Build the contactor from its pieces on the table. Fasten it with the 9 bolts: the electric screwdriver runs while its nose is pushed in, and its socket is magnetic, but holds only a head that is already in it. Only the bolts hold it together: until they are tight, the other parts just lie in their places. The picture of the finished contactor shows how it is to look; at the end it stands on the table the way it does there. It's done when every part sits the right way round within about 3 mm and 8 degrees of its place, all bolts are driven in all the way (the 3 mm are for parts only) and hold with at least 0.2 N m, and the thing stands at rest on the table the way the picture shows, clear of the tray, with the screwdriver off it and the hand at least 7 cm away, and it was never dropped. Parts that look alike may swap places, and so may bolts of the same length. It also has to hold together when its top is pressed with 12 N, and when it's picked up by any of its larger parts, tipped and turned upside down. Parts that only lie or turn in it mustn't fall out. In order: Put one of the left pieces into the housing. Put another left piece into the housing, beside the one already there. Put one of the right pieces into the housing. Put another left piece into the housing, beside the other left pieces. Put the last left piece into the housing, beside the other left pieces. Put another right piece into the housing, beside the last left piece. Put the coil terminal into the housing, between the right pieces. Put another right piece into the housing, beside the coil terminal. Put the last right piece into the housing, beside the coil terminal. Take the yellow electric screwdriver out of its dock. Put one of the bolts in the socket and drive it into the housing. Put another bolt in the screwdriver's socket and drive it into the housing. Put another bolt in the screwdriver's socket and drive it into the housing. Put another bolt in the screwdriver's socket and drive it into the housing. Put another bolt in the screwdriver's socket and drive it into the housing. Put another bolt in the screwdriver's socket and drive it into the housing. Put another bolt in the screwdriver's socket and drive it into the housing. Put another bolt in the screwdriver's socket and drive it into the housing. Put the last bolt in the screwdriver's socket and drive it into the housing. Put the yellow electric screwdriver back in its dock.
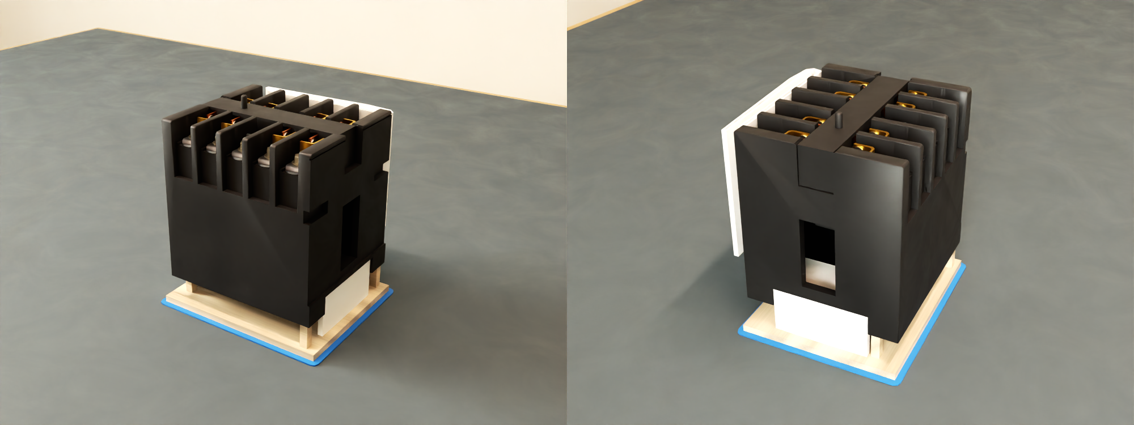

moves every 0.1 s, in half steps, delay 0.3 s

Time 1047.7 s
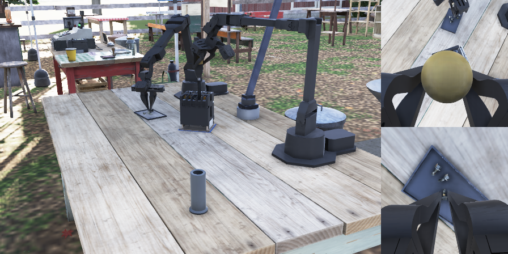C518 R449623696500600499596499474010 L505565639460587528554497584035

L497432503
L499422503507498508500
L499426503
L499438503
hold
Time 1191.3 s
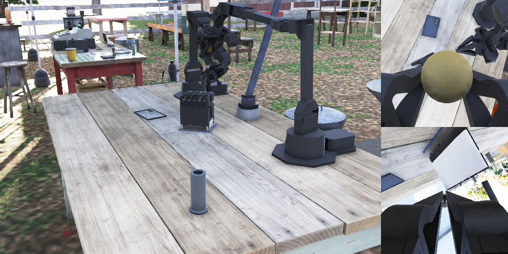C518 R513594682452536420571462440004 L514555660466587535569497573035

R517472456 L524432557510514509500
R499474454498490511500 L515448533
R492474456
R494478470
hold
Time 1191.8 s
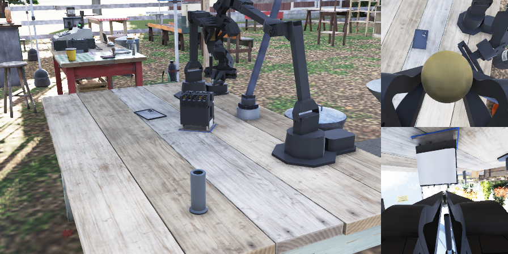C518 R522591678465530411592493461004 L518546675468585541576497565035

L503466501
hold
hold
hold
hold
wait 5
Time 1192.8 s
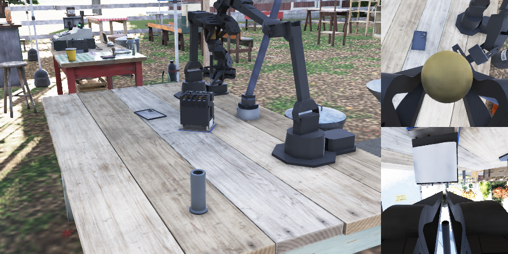C518 R521591675465529411592494462004 L518546675468585541576497565035

hold
hold
hold
R501484491
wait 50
L504474499
L503482497506502504500
L503492497503502503500
L503500497503502501500
L503500497503502501500
L502498499503502501500
L500498500503500501500
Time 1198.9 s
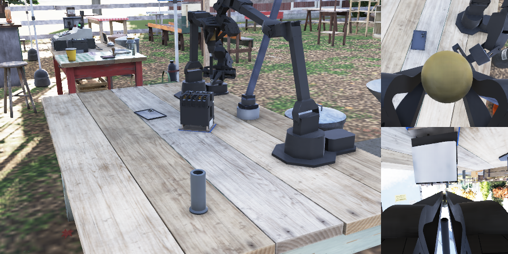C518 R521590675465529411592494462004 L518548676469586540576498565035

L498500501501500502500
L496502501
L497500503501500502500
L497492503
hold
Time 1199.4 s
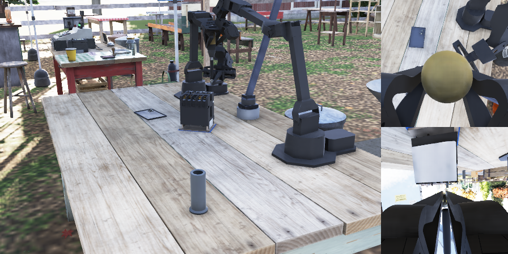C518 R521590675465529411592494462004 L518552676470587538576498565035

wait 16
R502480493 L500484500504500501500
R503482495 L501484502504498501500
R503482497495500497500
L503484501
R503478495493500498500 L503486501504498501500
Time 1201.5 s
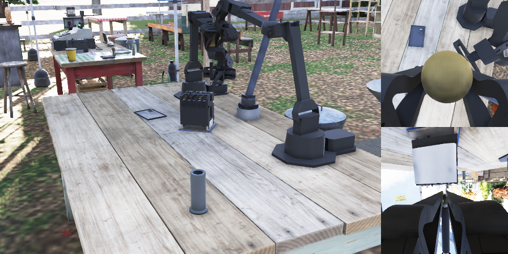C518 R521591675465530411592494462004 L517554676470588538576498565035

R503472495 L504488501
R502468493491500499500 L504494501502500499500
R502464493489500499500 L506502500501500497500
R502462493 L506506500
L506508500
R502466493 L506502498
R502468493491500499500 L506494498502500499500
